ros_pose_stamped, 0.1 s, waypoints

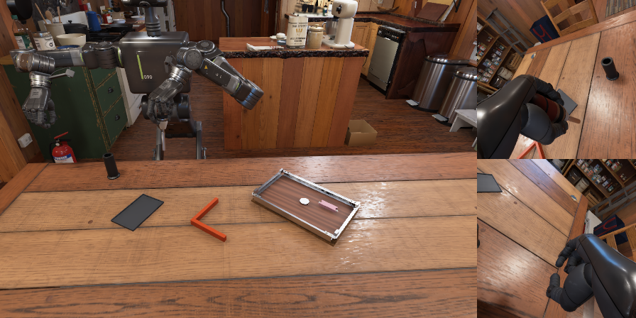R 426 -333 204, 0 0 -100, 100 0 0, 4, tips 18 33 106, 18 61 107, 7 44 74, -10 40 66, -21 39 60. L 481 88 253, 4 -7 -100, -64 77 -8, 26, tips 15 -26 124, 24 -65 125, 6 -69 125, -10 -43 56, -22 -42 51. Base. Camera 1376 307 658, -84 4 -54, 5 100 0
right_pose: {position: {x: 0.4260, y: -0.3332, z: 0.2039}, orientation: {x: -0.707, y: -0.707, z: -0.001, w: 0.000}}
right_gripper: {position: 0.0044}
right_thumb: {thumb_x: 0.0176, thumb_y: 0.0328, thumb_z: 0.1062}
right_index: {index_x: 0.0183, index_y: 0.0607, index_z: 0.1074}
right_middle: {middle_x: 0.0066, middle_y: 0.0439, middle_z: 0.0739}
right_ring: {ring_x: -0.0099, ring_y: 0.0404, ring_z: 0.0657}
right_little: {little_x: -0.0212, little_y: 0.0392, little_z: 0.0597}
left_pose: {position: {x: 0.4807, y: 0.0881, z: 0.2525}, orientation: {x: -0.340, y: 0.939, z: -0.038, w: 0.007}}
left_gripper: {position: 0.0257}
left_thumb: {thumb_x: 0.0152, thumb_y: -0.0263, thumb_z: 0.1238}
left_index: {index_x: 0.0240, index_y: -0.0653, index_z: 0.1253}
left_middle: {middle_x: 0.0060, middle_y: -0.0688, middle_z: 0.1246}
left_ring: {ring_x: -0.0099, ring_y: -0.0432, ring_z: 0.0561}
left_little: {little_x: -0.0221, little_y: -0.0416, little_z: 0.0508}
base: {forward: 0.0000, left: 0.0000, turn_left: 0.000}

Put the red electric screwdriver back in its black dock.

right_pose: {position: {x: 0.4259, y: -0.3332, z: 0.2039}, orientation: {x: -0.708, y: -0.706, z: -0.003, w: 0.001}}
right_gripper: {position: 0.0045}
right_thumb: {thumb_x: 0.0177, thumb_y: 0.0326, thumb_z: 0.1062}
right_middle: {middle_x: 0.0066, middle_y: 0.0439, middle_z: 0.0740}
right_ring: {ring_x: -0.0100, ring_y: 0.0410, ring_z: 0.0649}
right_little: {little_x: -0.0209, little_y: 0.0393, little_z: 0.0589}
left_pose: {position: {x: 0.4768, y: 0.0546, z: 0.2545}, orientation: {x: -0.362, y: 0.932, z: -0.031, w: -0.002}}
left_gripper: {position: 0.0099}
left_thumb: {thumb_x: 0.0163, thumb_y: -0.0571, thumb_z: 0.1120}
left_index: {index_x: 0.0224, index_y: -0.0542, index_z: 0.1223}
left_middle: {middle_x: 0.0058, middle_y: -0.0558, middle_z: 0.1200}
left_ring: {ring_x: -0.0099, ring_y: -0.0432, ring_z: 0.0563}
left_little: {little_x: -0.0216, little_y: -0.0415, little_z: 0.0513}
base: {forward: -0.0003, left: -0.0007, turn_left: 0.000}
